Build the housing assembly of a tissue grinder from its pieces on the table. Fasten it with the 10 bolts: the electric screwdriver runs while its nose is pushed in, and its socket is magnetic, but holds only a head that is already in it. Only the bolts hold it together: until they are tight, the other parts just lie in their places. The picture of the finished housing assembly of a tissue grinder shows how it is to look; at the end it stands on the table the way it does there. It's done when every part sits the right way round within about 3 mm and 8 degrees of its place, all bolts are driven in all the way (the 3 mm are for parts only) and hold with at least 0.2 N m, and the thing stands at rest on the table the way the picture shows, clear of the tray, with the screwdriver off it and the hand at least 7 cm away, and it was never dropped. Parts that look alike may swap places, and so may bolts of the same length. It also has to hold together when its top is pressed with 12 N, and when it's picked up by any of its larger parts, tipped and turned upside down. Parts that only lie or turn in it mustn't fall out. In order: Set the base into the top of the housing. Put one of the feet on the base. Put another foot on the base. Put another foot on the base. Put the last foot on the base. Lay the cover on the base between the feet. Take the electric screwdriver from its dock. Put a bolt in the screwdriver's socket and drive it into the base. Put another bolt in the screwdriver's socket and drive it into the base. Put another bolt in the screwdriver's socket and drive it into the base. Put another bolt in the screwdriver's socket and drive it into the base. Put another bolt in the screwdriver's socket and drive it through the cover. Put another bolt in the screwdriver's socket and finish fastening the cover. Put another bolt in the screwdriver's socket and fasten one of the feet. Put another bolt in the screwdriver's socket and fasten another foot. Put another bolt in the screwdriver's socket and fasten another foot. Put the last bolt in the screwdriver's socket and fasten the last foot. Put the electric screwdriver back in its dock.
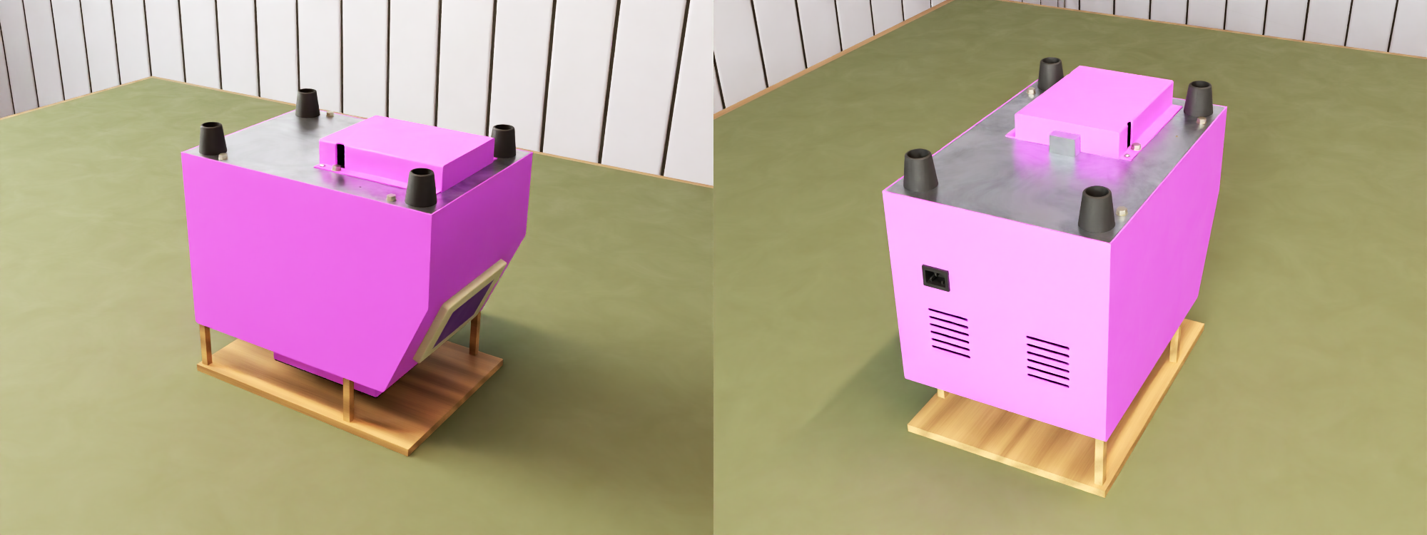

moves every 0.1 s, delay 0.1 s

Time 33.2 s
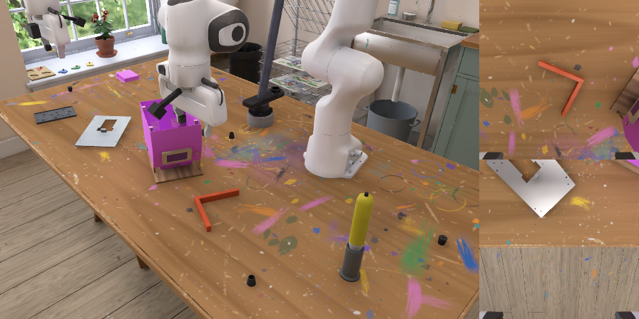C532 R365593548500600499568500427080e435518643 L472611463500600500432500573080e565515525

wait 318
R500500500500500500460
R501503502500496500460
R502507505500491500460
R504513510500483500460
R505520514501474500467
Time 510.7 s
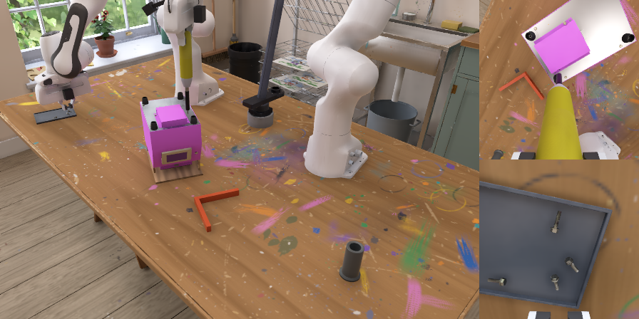C532 R333672621500600500576500565012e409536623 L464577519497600498522502597033e585517539

hold
hold
hold
hold
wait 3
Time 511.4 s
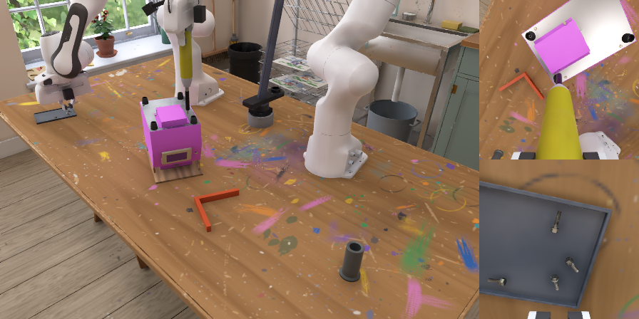C532 R333672621500600500576500565012e409536623 L464577519497600498522502597033e585517539

hold
hold
hold
hold
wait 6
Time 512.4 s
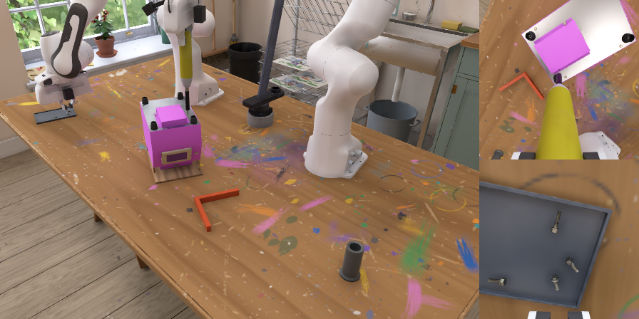C532 R333672621500600500576500565012e409536623 L464577519497600498522502597033e585517539

hold
hold
hold
hold
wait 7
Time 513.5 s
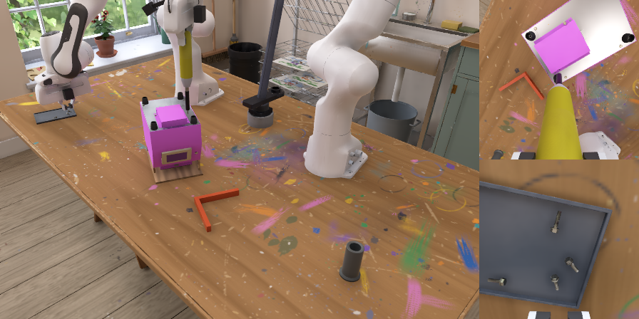C532 R333672621500600500576500565012e409536623 L464577519497600498522502597033e585517539

hold
hold
hold
hold
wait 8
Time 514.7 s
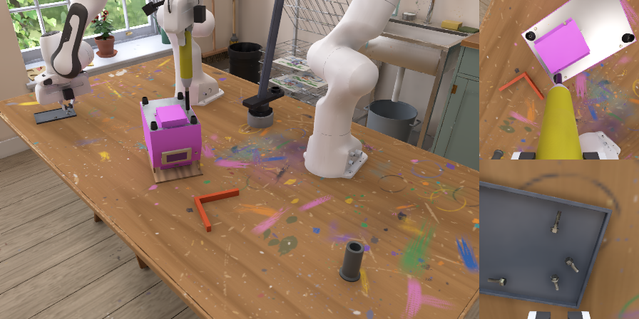C532 R333672621500600500576500565012e409536623 L464577519497600498522502597033e585517539

hold
hold
hold
hold
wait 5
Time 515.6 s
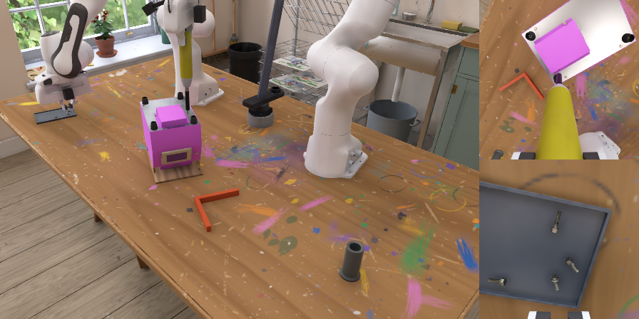C532 R333672621500600500576500565012e409536623 L464577519497600498522502597033e585517539

hold
hold
hold
hold
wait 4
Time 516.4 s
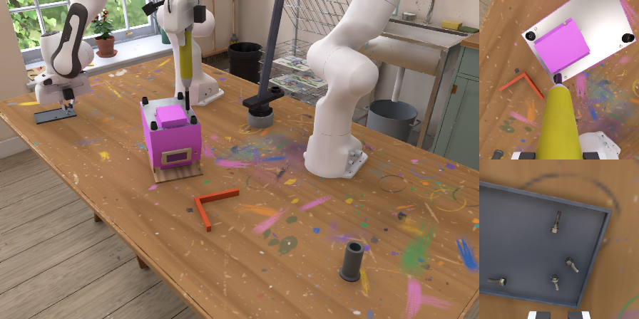C532 R333672621500600500576500565012e409536623 L464577519497600498522502597033e585517539

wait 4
R500501500
R499506500 L500500501
R499511500500499500500 L500502501
R499514501 L499505501
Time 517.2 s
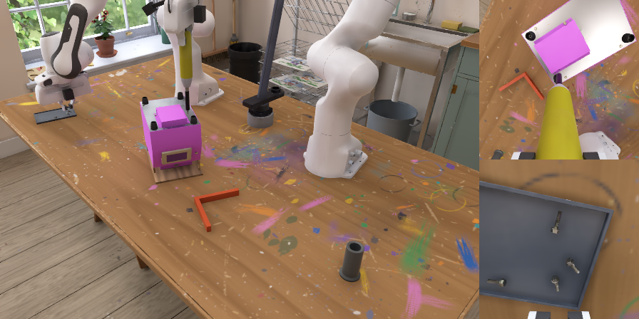C532 R333673620500600500576500565012e408536623 L464577519497600498522502597033e585517539

R499512500e493509494 L499506500
R499508500 L499507500
R499505500 L499507500
R499504501 L500506501
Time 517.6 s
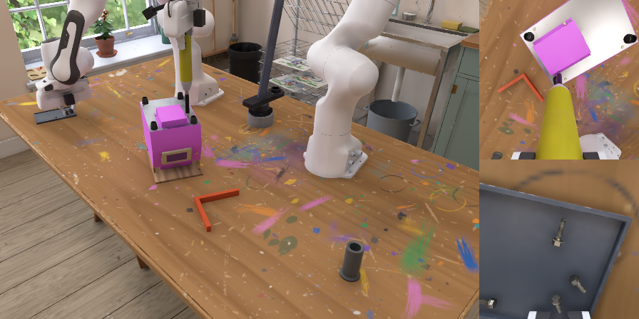C532 R332678620500600500575500566012e406540621 L464580519497600498522502597033e584517539

R500503500 L500504501
L500502500
R501501500 L499502499
L499502500
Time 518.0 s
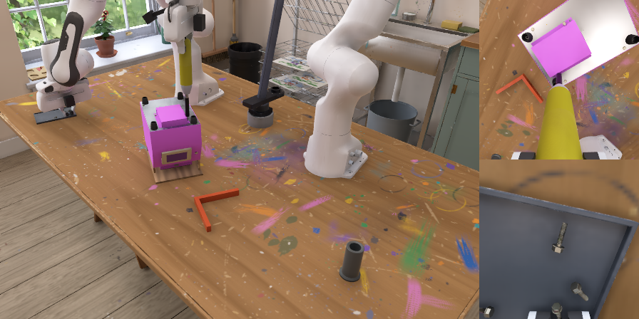C532 R332679621500600500575500566012e405540621 L464582519497600498522502597033e584517539

L500503500
L500503500
L500502499
hold
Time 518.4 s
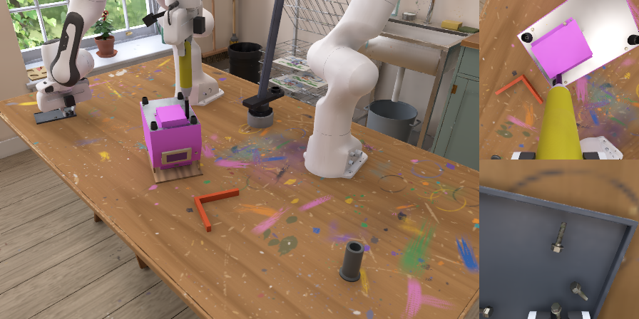C532 R332679621500600500575500566012e405540621 L463584519497600498522502597033e583516539

hold
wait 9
R500500500500500500497
L500499500
L500500500
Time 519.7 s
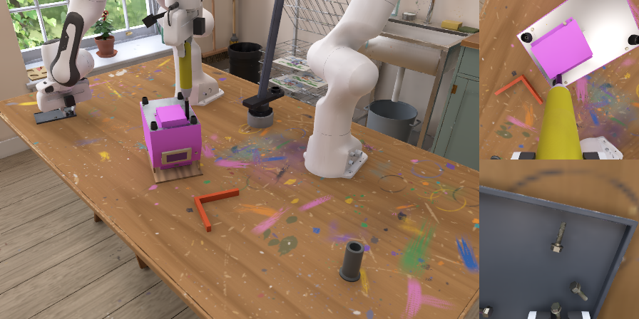C532 R332679621500600500575500566012e405540621 L463584519497600499522502597033e583516539

R499500500500500500497 L500501500
L500502501
L500503501
L501504501
